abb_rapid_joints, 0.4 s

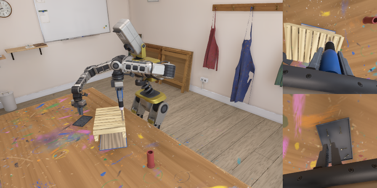R joints 72 38 -85 82 -103 82 13, 503 -206 59, 0 0 -100, -52 86 0, 8. L joints 127 58 -108 101 -68 100 10, 417 289 339, 0 0 -100, 53 85 0, 36. Torso joints 394. Base. Camera 992 1244 868, -55 -72 -42, -77 63 -6
T_ROB_R: MoveAbsJ [71.9,37.9,-85.0,81.7,-103.3,81.8,12.9], vmax, fine, tool0;
T_ROB_R: g_MoveTo 8.4;
T_ROB_L: MoveAbsJ [127.0,57.6,-107.8,100.6,-68.4,100.0,10.1], vmax, fine, tool0;
T_ROB_L: g_MoveTo 36.2;
Set_torso [394.4];
Set_base [0.0,0.0,0.0];

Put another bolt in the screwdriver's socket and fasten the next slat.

T_ROB_R: MoveAbsJ [71.9,37.9,-85.0,81.6,-103.3,81.9,12.9], vmax, fine, tool0;
T_ROB_R: g_MoveTo 9.2;
T_ROB_L: MoveAbsJ [126.7,57.5,-108.0,100.5,-68.5,99.9,10.0], vmax, fine, tool0;
T_ROB_L: g_MoveTo 26.2;
Set_base [-0.1,0.0,0.0];
